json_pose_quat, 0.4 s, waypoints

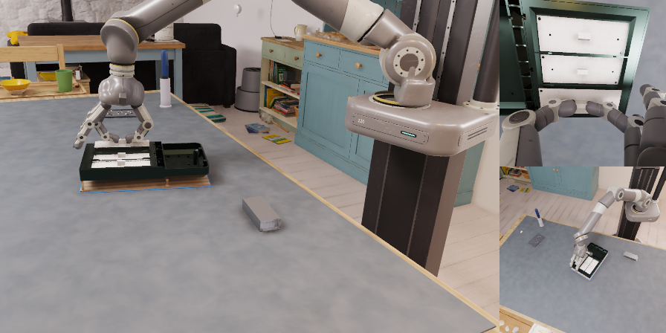R 546 -514 76, 6 -3 -100, 86 -51 7, 13, tips 0 -22 158, 30 105 171, 0 15 160, -30 104 171. Base. Camera 1119 553 490, -65 -66 -37, -72 69 5
{"arm": {"position": [0.546, -0.514, 0.076], "rotation": [0.028, 0.870, 0.493, 0.018], "gripper": 0.013, "thumb": [0.000, -0.022, 0.158], "index": [0.030, 0.105, 0.171], "middle": [0.000, 0.015, 0.160], "ring": [-0.030, 0.104, 0.171]}, "base": [0.000, 0.000, 0.000]}

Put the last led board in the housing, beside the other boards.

{"arm": {"position": [0.546, -0.514, 0.073], "rotation": [0.031, 0.870, 0.492, 0.018], "gripper": 0.000, "thumb": [0.000, -0.020, 0.157], "middle": [0.000, 0.011, 0.158], "ring": [-0.030, 0.105, 0.172]}}
